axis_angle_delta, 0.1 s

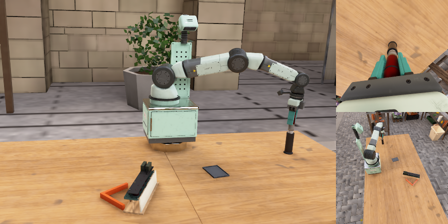R 178 600 171, -5 -5 -100, -71 71 0, 34. Camera 1820 -398 693, -94 20 -26, 20 98 3

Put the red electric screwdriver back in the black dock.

position: 0.0 0.0 0.0; gripper: 5.2
